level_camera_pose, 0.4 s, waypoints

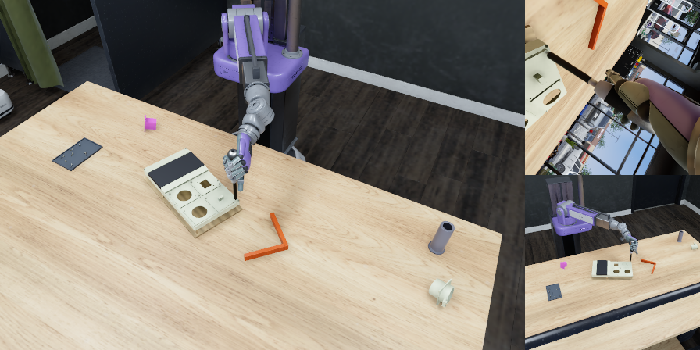R -118 835 832, -87 27 -41, 46 14 -88, 0, tips 65 96 79, 21 44 85, 5 35 81, -11 33 77, -28 41 74. Base. Camera 1021, 1 71 71, 100 -1 0
R470709458413527459546514412000t500500500i500500500m500500500r500500500l500500500 B500500500

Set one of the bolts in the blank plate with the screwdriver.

R470709458413528459546514412000t499499502i500498495m500500495r500500495l500500499
